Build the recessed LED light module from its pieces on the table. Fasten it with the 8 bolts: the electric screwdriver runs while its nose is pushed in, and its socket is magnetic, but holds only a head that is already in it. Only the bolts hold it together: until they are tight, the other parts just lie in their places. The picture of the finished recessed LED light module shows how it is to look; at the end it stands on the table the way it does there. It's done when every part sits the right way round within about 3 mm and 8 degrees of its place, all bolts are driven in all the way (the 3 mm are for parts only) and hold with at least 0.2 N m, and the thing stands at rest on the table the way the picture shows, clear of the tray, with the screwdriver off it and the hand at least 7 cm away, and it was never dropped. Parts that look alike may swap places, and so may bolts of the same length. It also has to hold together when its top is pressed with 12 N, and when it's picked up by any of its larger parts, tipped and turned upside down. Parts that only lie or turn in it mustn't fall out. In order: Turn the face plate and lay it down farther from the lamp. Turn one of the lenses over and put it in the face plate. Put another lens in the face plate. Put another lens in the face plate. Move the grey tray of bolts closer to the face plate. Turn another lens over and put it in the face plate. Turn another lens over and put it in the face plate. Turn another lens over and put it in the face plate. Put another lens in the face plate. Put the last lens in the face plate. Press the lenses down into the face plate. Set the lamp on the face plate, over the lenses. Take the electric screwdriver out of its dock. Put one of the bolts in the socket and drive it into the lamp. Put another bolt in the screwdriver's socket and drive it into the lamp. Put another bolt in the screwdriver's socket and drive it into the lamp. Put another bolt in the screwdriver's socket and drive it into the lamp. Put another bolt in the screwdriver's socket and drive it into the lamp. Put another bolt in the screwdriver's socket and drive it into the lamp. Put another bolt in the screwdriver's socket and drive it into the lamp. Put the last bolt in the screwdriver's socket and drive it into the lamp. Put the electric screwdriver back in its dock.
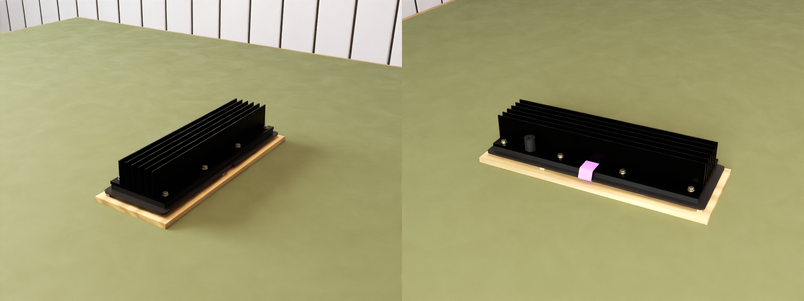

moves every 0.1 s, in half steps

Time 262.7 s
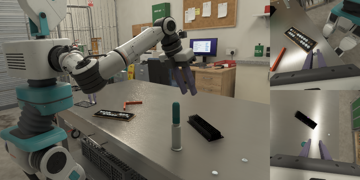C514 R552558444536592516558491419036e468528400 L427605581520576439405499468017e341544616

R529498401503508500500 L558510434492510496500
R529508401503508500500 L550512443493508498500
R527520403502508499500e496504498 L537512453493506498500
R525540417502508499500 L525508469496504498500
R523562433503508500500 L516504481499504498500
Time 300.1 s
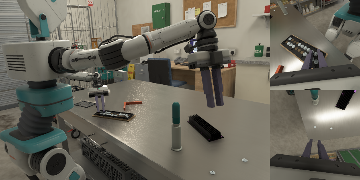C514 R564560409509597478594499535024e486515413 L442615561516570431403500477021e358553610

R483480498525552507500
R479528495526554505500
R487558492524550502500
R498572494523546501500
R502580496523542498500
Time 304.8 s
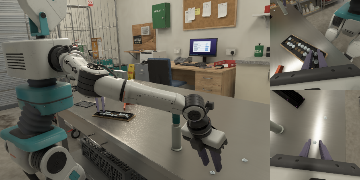C514 R563614408533590528563501422036e469532402 L442615561516570431403500477021e358552610

R504510502
R504510502
R505510504
R504510505
R502510503
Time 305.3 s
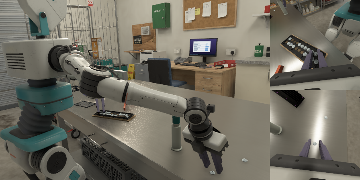C514 R564617409533590528563501423036e471534403 L442615561516570431403500477021e358552610

R503510500
R503508500
R503506500
R501506502
hold
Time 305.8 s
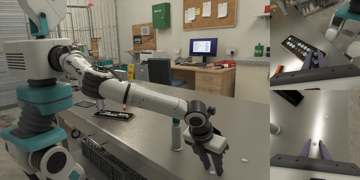C514 R565619409533590528563501422036e472535404 L442615561516570431403500477021e358552610

R500504500
R500504500
R500504500
hold
R500506500
R500508500
R500502500
hold
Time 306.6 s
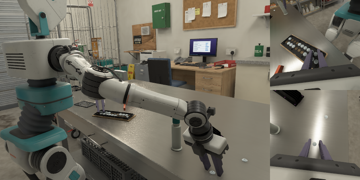C514 R565619409533590527563500422035e472535404 L442615561516570431403500477021e358552610

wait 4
R500502500500500500496
hold
R500502500500500500496
R498502501500500500496
hold
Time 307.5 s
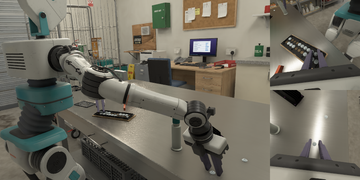C514 R565619409533590527563500422031e472534404 L442615561516570431403500477021e358552610

R500502500500500500496
R500502500500500500505
R500502500500500500505
R500502500500500500505
R502502499500500500505
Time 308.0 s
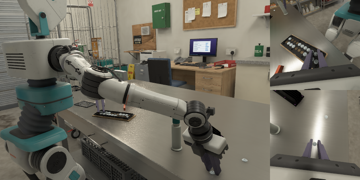C514 R565619409533590527563500422022e472534404 L442615561516570431403500477021e358552610

R502502499498500501505
R500502500498500501505
R500502500500500500500
hold
hold
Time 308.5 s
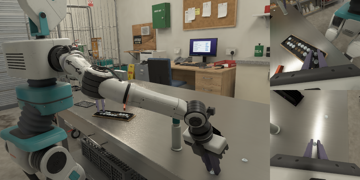C514 R565619409533590527563500422018e472534404 L442615561516570431403500477021e358552610

hold
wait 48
R500498500 L500496500
R503488500 L500486500
R501472502 L498476504
R500456503500494500500 L493468510500496500500
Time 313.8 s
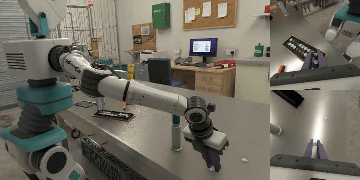C514 R565615409533591527563500423018e472533403 L442611562516570431403500476021e357551610

R498442501502488499500 L482468523503490500500
R500428503503482498500 L463474545506482501500
R500418503503476498500 L451478561507478502500
R498410504502472499500 L444484572505476504500
R498408504502470499500e519482508 L440488574505476504500
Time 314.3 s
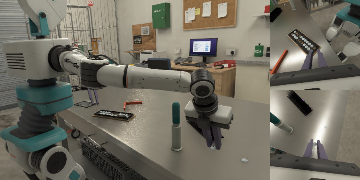C514 R564595410529589534577500436018e472526402 L432605575527574438408500460021e339545616

R498408501503470498500 L439492573505476504500
R496408501504470499500 L441494571505476504500
R493408508504470499500 L439498575505476504500
R488412517503468498500 L437502576505478504500e428474491
R477422529503464498500 L437500576504478505500
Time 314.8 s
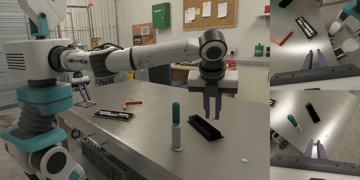C514 R562570412519588544592500461018e479519407 L415604596538578450420500440021e317539615

R469436545504464499500 L439498575505478506515
R460454560506464501500 L442502576505478506500
R452472570506466501500 L442504576505476504500
R447488577504468499500e472514479 L438502578505476504500
R445498581504470499500 L437500579505476506500
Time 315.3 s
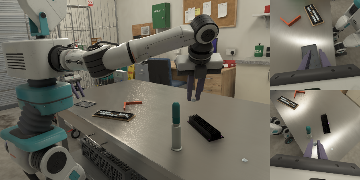C514 R551558428504586551600499493018e476518405 L398604617544582463436500423036e302534610

R445502581504472502500 L438500578503478508500
R448502581505472504500 L440502580503478508500
R449500583507472502500 L440502580505476506500
R449500583506472501500e497512500 L437502576505476506500
R446500582504472502500 L437504576505476506500
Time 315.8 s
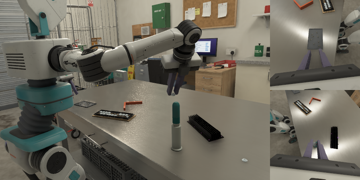C514 R536558451489584553598500520018e472521402 L380604639546585476455499411036e295531606

R446498582504472502500 L438508578503476508500
R448496581504472502500 L438512578503476508500e497492500
R448496581504474502500 L442516573502476506500
R450498580504474502500 L445518571502476506500
R448500578504472502500 L451522561503476508500
